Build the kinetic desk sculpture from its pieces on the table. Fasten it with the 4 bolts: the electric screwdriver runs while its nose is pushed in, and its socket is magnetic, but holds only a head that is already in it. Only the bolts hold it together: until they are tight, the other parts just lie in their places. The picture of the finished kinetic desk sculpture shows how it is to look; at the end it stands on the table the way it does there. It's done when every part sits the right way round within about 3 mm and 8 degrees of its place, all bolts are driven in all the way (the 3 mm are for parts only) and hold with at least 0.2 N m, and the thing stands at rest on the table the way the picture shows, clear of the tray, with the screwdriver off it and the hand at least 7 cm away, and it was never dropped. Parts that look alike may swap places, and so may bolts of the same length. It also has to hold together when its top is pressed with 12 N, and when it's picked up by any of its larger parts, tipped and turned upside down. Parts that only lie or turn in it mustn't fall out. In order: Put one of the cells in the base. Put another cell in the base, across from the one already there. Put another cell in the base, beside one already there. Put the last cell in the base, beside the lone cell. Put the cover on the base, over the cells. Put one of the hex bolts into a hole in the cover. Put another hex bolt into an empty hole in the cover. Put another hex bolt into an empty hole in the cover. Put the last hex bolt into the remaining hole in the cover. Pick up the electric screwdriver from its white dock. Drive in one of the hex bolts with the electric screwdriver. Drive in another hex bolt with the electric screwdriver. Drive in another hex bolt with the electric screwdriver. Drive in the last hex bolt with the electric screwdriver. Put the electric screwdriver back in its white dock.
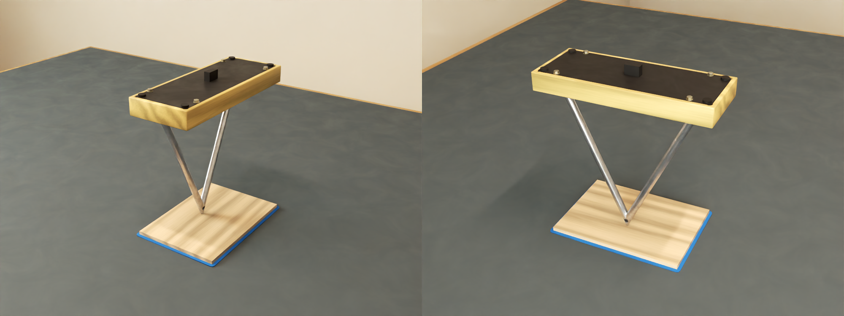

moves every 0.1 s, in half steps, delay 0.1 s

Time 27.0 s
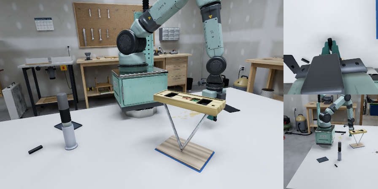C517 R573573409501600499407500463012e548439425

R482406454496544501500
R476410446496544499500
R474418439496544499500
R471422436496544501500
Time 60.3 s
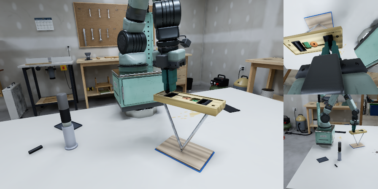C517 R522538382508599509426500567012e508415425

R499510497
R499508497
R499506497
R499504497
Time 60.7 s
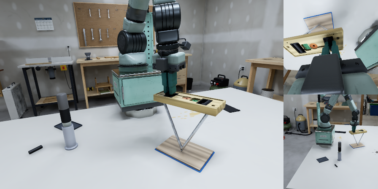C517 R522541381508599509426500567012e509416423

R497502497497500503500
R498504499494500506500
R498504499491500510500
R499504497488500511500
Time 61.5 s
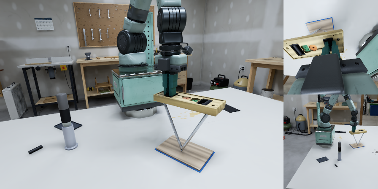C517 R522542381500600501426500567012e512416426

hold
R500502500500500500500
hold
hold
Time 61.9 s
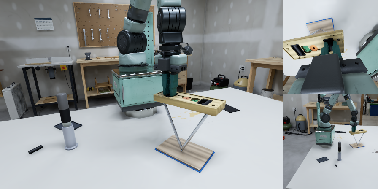C517 R522542381500600501426500567017e512416426

hold
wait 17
R499500502501500503504
R501496504509500511500
R500494506517500518500
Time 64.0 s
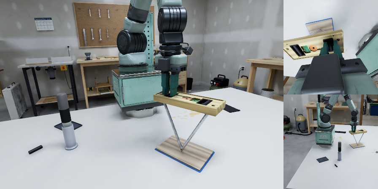C517 R522541381494600505426492567021e514417426

R498494506518500521497
R499498504515500518500
R499504504510500509500
R499508504
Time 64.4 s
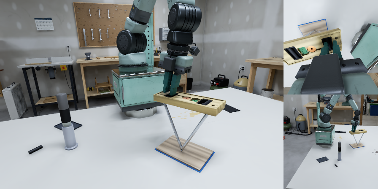C517 R521541382485598514428479566018e521420424

R497506503
R494502504
R491500510
R488498511
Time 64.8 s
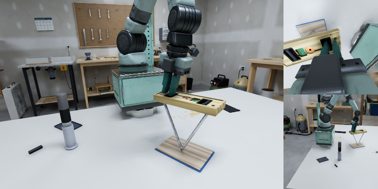C517 R520541383485598514428479566018e520420425

R491492508
R495490503
hold
R500498500
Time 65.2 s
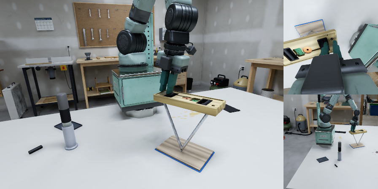C517 R519540384485598514428479566018e519419426

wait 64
R500496500
R500488500
R512478502500494500522
R534466507501486496500
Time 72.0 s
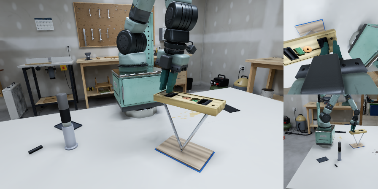C517 R519538384485598514427479566018e518417428

R557468519502480494500
R573486533502476494500
R583504542500472494500
R587512550500472494500
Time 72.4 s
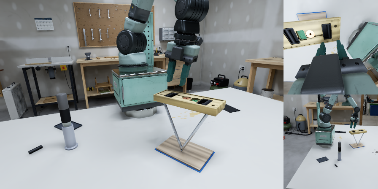C517 R532534389486598513417482553040e519416433

R584518553502472494500
R581520556503472492500
R574522558501472492500
R570526563500472494500
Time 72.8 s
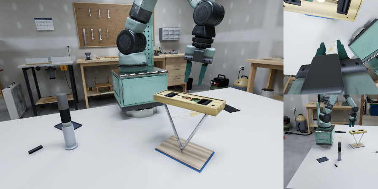C517 R550537401488599510407486533040e525417437

R565530570500472494500
R561530577500472494500
R556530580500472494500
R555532583500472494500
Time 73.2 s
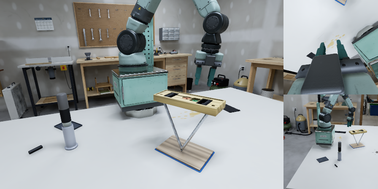C517 R564544417490599508401490513040e532420441

R547532581500472494500
R541532581500472494500
R536534583499472496500
R531534586499472496500
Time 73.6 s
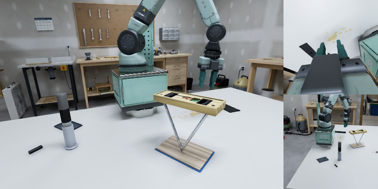C517 R574551435493600506401494491040e540423448

R527534589500472494500
R521536589499472496500
R517540588499472496500
R513540589499472496500
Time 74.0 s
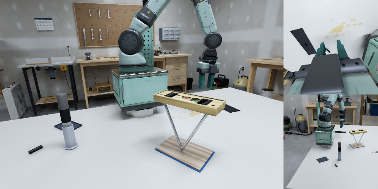C517 R580559454495600504405496470040e547428457

R507540587497472495500
R504544590497472495500
R499546586499472496500
R495544578499472497500
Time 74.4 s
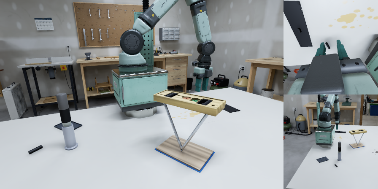C517 R581569474498600501413499450040e553435471

R496542562499478497500
R496540543499484497500
R497534522499490497500
R499520508
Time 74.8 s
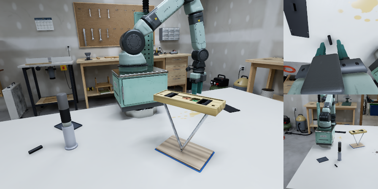C517 R580578485499600500422499438040e557442480

R502508501500498500500
hold
hold
hold
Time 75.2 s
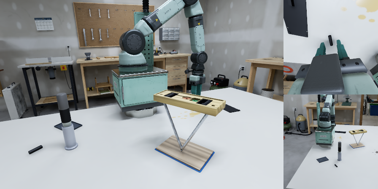C517 R580580486499600500423499436040e558443481

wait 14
R500500500500500500485
R499506502
R499514504
R496526505
R496536507
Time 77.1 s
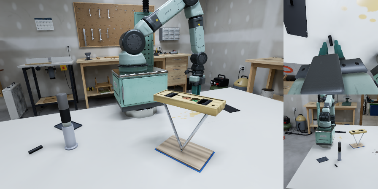C517 R580583486499600500423499436025e559445482

R496540507
R496534505
R499522504
R499512502
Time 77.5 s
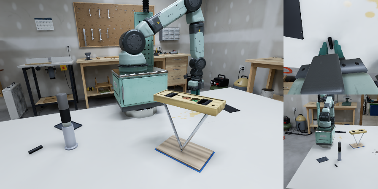C517 R579589487499600499423499437025e562451484

hold
R500502500
R500500500500500500475
hold
hold
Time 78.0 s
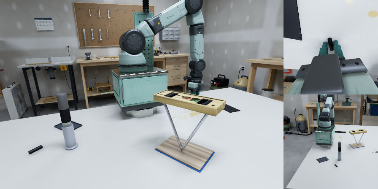C517 R579590488499600500423499437025e563452484

hold
hold
hold
hold
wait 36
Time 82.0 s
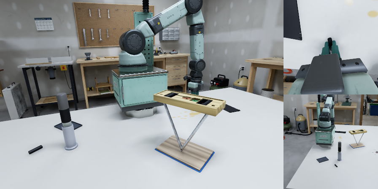C517 R579590488499600500423499437012e563452484

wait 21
R500498500
R500492500
R501478496500502500500
R499452489502510501500
R495428477502520501500
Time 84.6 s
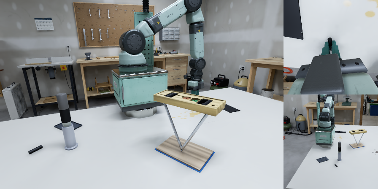C517 R579585487500600500421500439012e560447482

R487422456502526501500
R481426435501528503500
R477436423501528503500
R474442418501528503500
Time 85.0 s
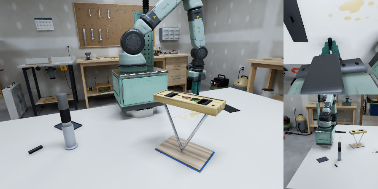C517 R575569474499600502410500456012e551433470

R473446415502528501500
R472448413504528501500
R471452410504528501500
R473456411501528503500
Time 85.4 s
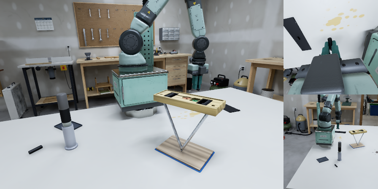C517 R569557455499600505403500477012e540423455

R476458412501528503500
R475460410502528501500
R472460406502528501500
R470460406502528501500
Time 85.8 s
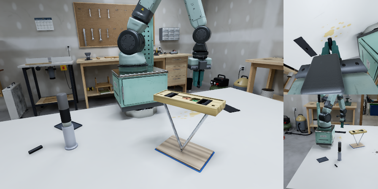C517 R564548435500600506400500498012e529417446

R472464406502528501500
R474466405502528501500
R474468405502528501500
R474470405502530501500
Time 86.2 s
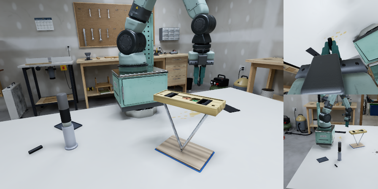C517 R557540412501600509403499522012e521415439

R476472408500528500500
R475474403501528498500
R476476401503528499500
R474476401502528501500
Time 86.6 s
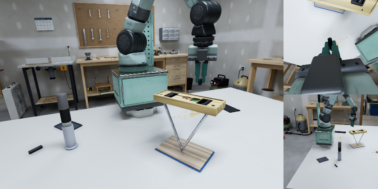C517 R552534393504599509409500540012e518416433

R472478398500528500500
R472486398503528499500
R474496401503528499500
R476506412501526498500
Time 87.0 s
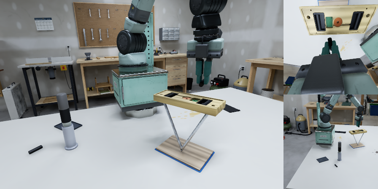C517 R546531371506599510419499559012e518420422

R482522439501520498500
R490532467500514500500
R496526488
R499514497
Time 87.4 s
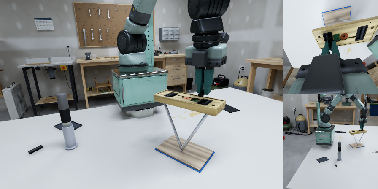C517 R544536363508599510426499567012e520425415

hold
hold
hold
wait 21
R500504500
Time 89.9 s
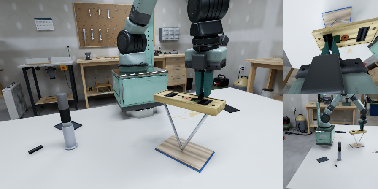C517 R544537363508599509426499567012e520425415

R500510500
R500512500
R501510498
R499510497
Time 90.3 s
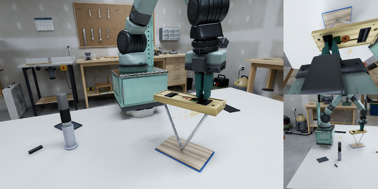C517 R544539362508599510426499567012e520426414

hold
R498504499
R497504497
R497506497495500503500
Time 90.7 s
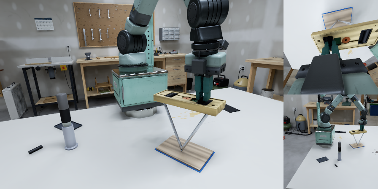C517 R543541362508599509426499567012e520426413

R499504497491500508500
R501504498488500511500
R500506500488502511500
R498504499491500508500
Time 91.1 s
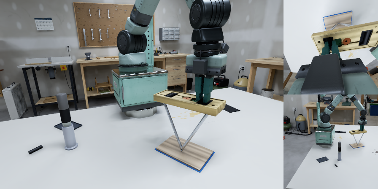C517 R543542362501600502426500567012e524426417

R498502499497500503514
R499500497500500500505
hold
hold
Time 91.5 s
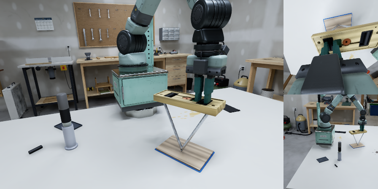C517 R543542362500600500426500567017e525426417

hold
hold
hold
hold
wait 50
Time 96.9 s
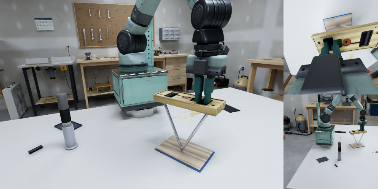C517 R543542362500600501426500567017e525426417

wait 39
R500496500
R499488502
R493474502500500500523
R479454501
R458442501
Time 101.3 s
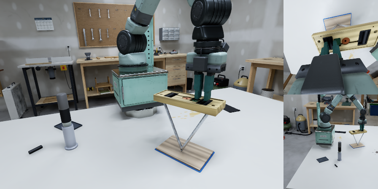C517 R542538362500600500426500567021e522423420

R433446505
R415458510500498500500
R403468508
R401478507
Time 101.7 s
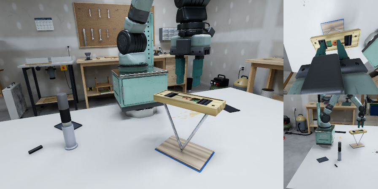C517 R526527363500600500425500566040e510416426

R401484507
R401488507
R399490507
R398494509500498500500
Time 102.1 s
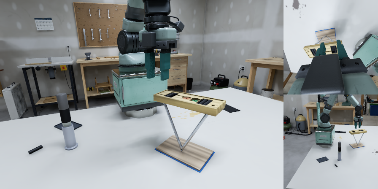C517 R504523365501600500425500567040e501412428

R399494507
R396498508
R401500507501498503500
R400504509
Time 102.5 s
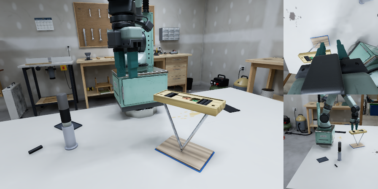C517 R482523367501600500425501566040e493412428

R400506509
R396508508500500500500
R398508509
R400510509500498500500
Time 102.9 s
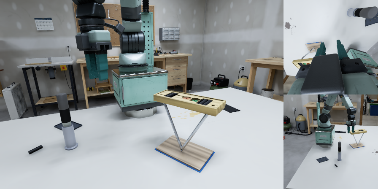C517 R457524369501600500424500565040e486413424

R398516509
R400520509
R402520510
R400522509499498502500
